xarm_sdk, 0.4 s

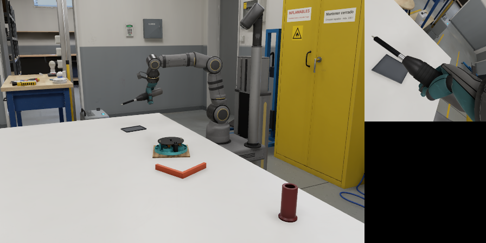R 413 -94 141, 4 30 -95, -13 -94 -30, 0, tips 13 38 101, 17 42 103, 4 31 101. Base. Camera 971 1521 448, -41 -88 -23, -91 42 -1
arm.set_servo_cartesian([412.6, -94.5, 141.1, -162.5, 0.1, -8.0])
arm.set_gripper_position(0)
arm.move_thumb(13.4, 37.8, 101.3)
arm.move_index(17.3, 42.1, 102.8)
arm.move_middle(4.2, 30.9, 100.9)
base.move(0.0, 0.0, 0.0)

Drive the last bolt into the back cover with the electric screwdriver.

arm.set_servo_cartesian([421.2, -33.8, 167.5, -176.5, 4.1, 15.5])
arm.move_thumb(19.5, 66.0, 84.1)
arm.move_index(16.3, 16.4, 84.0)
arm.move_middle(4.2, 31.4, 101.8)
base.move(0.2, -0.2, 0.0)
